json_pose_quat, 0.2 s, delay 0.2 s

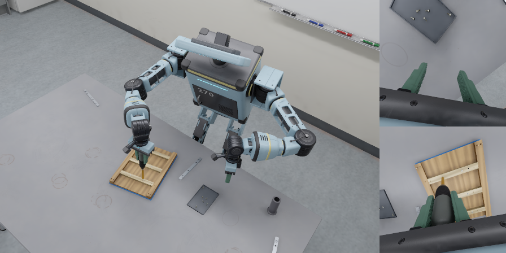R 628 -114 947, 0 0 -100, 1 -100 0, 31. L 452 258 891, 0 -1 -100, -94 -34 0, 59. Base. Camera 1486 517 2212, -65 -30 -70, -48 87 7
{"right": {"position": [0.628, -0.114, 0.947], "rotation": [0.002, -1.000, -0.003, 0.002], "gripper": 0.031}, "left": {"position": [0.452, 0.258, 0.891], "rotation": [0.003, 0.820, -0.573, 0.001], "gripper": 0.059}, "base": [0.000, 0.000, 0.000]}

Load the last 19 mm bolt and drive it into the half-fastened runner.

{"right": {"position": [0.628, -0.114, 0.944], "rotation": [0.002, -1.000, -0.003, 0.001], "gripper": 0.000}, "left": {"position": [0.452, 0.258, 0.892]}}
